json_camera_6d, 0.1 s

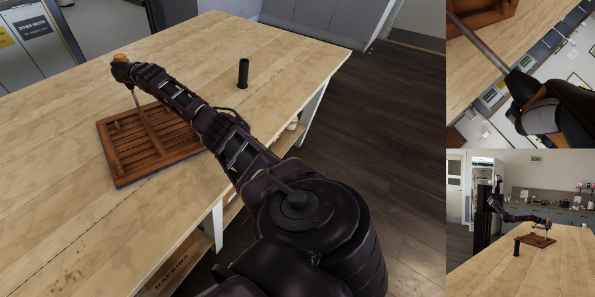R -310 -267 698, -18 -68 71, -96 27 1, 0, tips 31 51 87, 16 28 66, 5 25 64, -7 22 62, -18 23 63. Base. Head -51 50. Camera 1299, 0 -64 -77
{"arm": {"position": [-0.310, -0.267, 0.698], "rotation": [0.200, 0.681, 0.705, -0.963, 0.271, 0.011], "gripper": 0.000, "thumb": [0.031, 0.051, 0.087], "index": [0.016, 0.028, 0.066], "middle": [0.005, 0.025, 0.064], "ring": [-0.007, 0.022, 0.062], "little": [-0.018, 0.023, 0.063]}, "base": [0.000, 0.000, 0.000], "head": [-0.886, 0.873]}

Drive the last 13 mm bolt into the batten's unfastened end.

{"arm": {"position": [-0.310, -0.266, 0.699], "rotation": [0.200, 0.681, 0.704, -0.962, 0.271, 0.012], "gripper": 0.000, "thumb": [0.028, 0.061, 0.081], "index": [0.016, 0.036, 0.043], "middle": [0.004, 0.038, 0.047], "ring": [-0.008, 0.035, 0.043], "little": [-0.019, 0.034, 0.036]}, "base": [0.000, 0.000, 0.000], "head": [-0.885, 0.873]}
